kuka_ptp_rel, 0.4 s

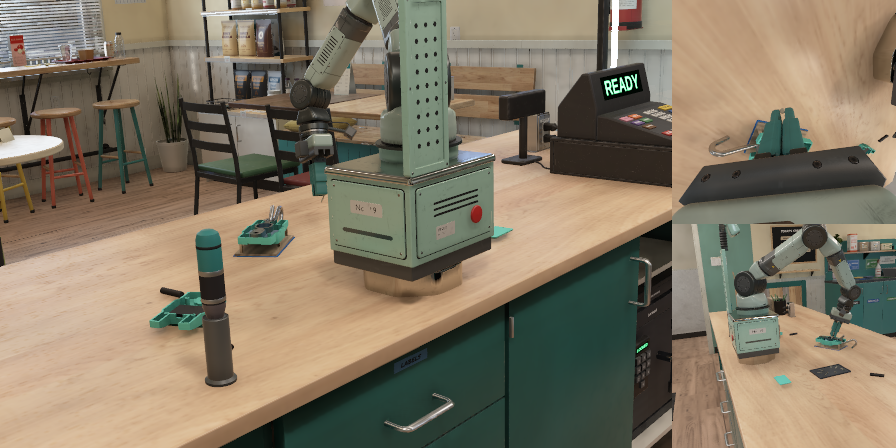R joints 45 54 35 108 -28 48 -63, 374 -128 111, -29 22 -93, -88 32 35, 6. Camera -1038 1251 552, 68 -69 -26, -72 -69 -5

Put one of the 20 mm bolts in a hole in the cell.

PTP_REL {A1 -18.77, A2 -3.30, A3 -7.07, A4 -0.79, A5 -0.42, A6 0.85, A7 22.74}
GRIP(0.0)
